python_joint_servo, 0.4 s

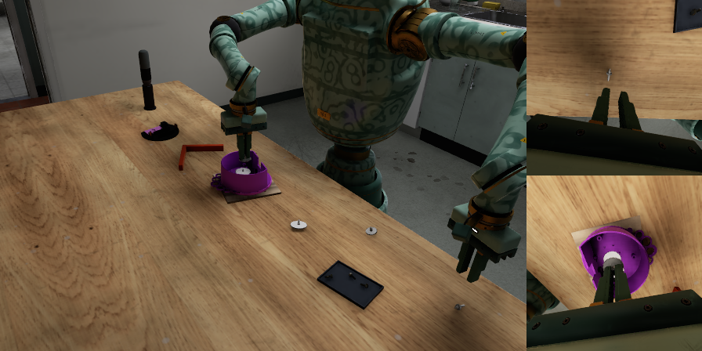R joints 91 -1 -96 72 -126 99 -32, 488 57 106, -2 0 -100, 97 -25 -2, 5. L joints -27 101 -1 75 130 -67 170, 363 649 84, -1 0 -100, -19 -98 0, 16. Torso joints 289. Base. Camera 1037 912 649, -50 -70 -52, -82 57 2
right.servo_j([1.580, -0.016, -1.674, 1.258, -2.201, 1.726, -0.558])
right.gripper.move(0.005)
left.servo_j([-0.463, 1.771, -0.025, 1.314, 2.268, -1.176, 2.963])
left.gripper.move(0.016)
torso.move(0.289)
base.move(0.000, 0.000, 0.000)

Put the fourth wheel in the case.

right.servo_j([1.467, -0.077, -1.702, 1.126, -2.246, 1.627, -0.565])
right.gripper.move(0.000)
left.servo_j([-0.874, 1.825, 0.203, 1.180, 2.392, -1.038, 2.888])
torso.move(0.298)
